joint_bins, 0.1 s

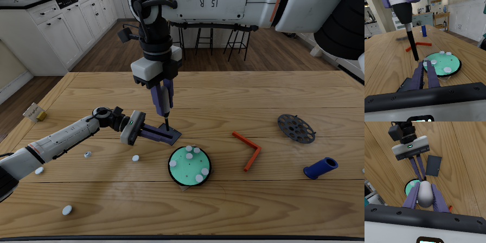R joints 110 -1 -102 71 -67 86 14, 466 55 231, 0 0 -100, 82 -57 0, 33. L joints 43 40 -60 76 -47 67 -95, 447 51 80, -17 -94 -31, -98 17 0, 11. Torso joints 338. Base. Head 0 50. Camera 147 0 542, 64 0 -77, 0 -100 0

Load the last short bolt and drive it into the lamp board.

128 131 128 135 127 126 129 0 130 134 120 150 114 113 146 33 128 128 128 128 128 128
